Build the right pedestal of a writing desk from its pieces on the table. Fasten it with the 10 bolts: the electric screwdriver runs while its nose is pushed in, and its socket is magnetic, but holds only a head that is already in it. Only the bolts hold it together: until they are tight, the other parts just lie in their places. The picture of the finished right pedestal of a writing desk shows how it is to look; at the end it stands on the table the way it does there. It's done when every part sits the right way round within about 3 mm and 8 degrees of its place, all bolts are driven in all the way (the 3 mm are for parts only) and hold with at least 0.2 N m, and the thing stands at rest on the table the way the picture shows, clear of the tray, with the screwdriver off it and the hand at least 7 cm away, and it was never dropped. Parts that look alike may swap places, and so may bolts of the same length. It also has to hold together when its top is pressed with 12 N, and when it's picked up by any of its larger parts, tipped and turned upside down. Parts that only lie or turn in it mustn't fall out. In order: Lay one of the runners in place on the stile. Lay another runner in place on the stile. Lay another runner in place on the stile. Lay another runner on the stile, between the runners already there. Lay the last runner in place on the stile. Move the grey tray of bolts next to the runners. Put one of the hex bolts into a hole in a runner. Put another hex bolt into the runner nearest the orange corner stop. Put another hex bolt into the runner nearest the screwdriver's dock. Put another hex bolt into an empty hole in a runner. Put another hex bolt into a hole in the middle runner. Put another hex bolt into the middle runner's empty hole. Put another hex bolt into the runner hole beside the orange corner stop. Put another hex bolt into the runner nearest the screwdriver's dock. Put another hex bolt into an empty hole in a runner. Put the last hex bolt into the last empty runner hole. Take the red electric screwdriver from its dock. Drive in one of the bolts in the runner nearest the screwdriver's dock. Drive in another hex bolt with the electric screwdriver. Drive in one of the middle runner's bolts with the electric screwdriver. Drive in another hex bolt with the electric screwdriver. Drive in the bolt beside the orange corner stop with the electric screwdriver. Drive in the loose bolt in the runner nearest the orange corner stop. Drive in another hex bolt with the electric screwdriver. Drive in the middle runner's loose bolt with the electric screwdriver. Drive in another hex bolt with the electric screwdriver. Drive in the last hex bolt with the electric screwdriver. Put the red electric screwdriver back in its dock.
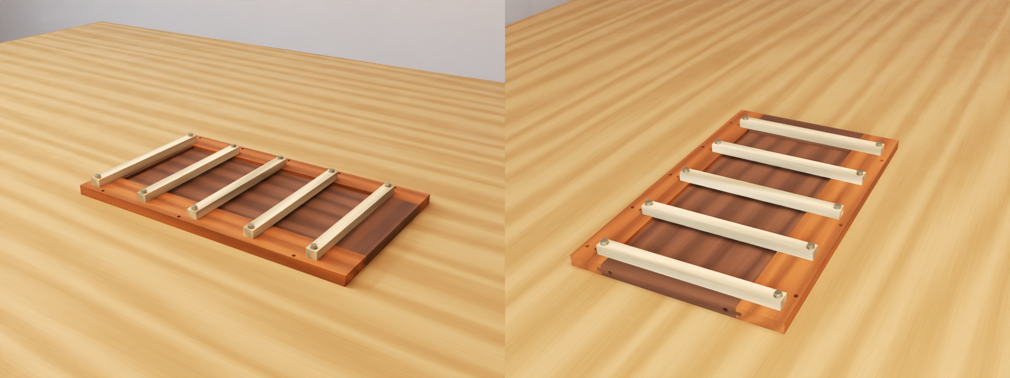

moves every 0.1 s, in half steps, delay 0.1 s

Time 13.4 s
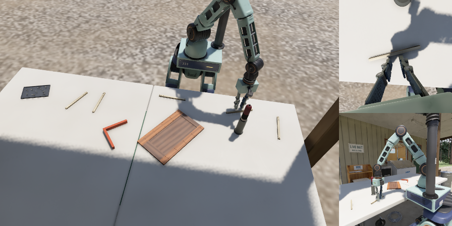C548 R614750488500600501402500479024e579610527

R501496487
R502502490
R501504492
R501506496
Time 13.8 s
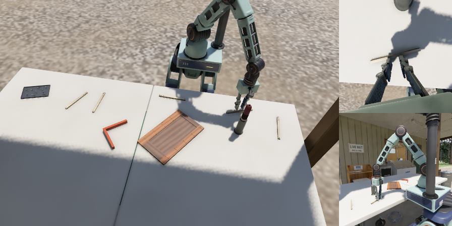C548 R614749486500600501402501479024e578610526

R500506500
R499506502
R498504506
R499502508
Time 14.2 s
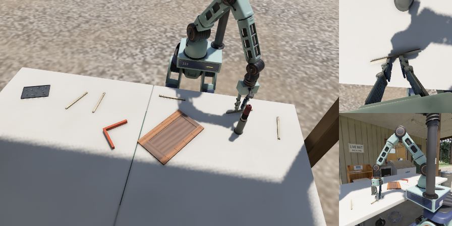C548 R614750486501600500402501479024e579611526

R498504512
R498506512
R499506514
R498504512
